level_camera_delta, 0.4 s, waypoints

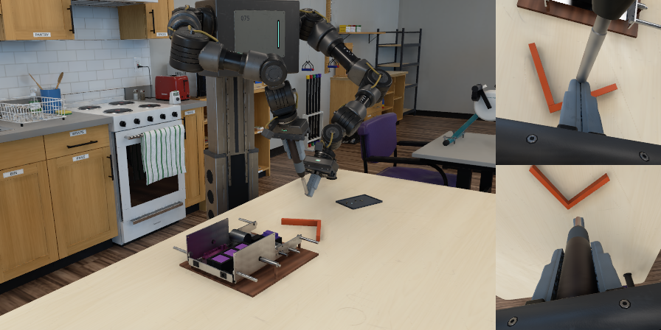R 142 343 1402, 27 91 32, -82 4 57, 30. L 193 485 1462, -41 78 -48, -77 -1 64, 0. Base. Camera 602, 0 26 97, 100 2 0

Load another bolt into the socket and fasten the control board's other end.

R500499500512540514470 L500500500500500500500 B500500500
